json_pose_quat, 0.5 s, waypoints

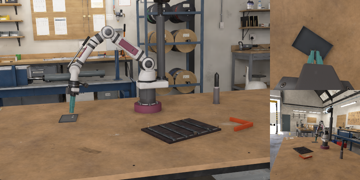R 38 -464 42, 5 -15 -99, -91 -40 1, 6. Camera 1698 -378 447, -97 17 -18, 18 98 -3
{"arm": {"position": [0.038, -0.464, 0.042], "rotation": [0.050, 0.836, -0.544, 0.063], "gripper": 0.006}}

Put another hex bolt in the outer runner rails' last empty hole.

{"arm": {"position": [0.135, -0.397, 0.060], "rotation": [0.035, 0.958, -0.284, -0.029], "gripper": 0.000}}
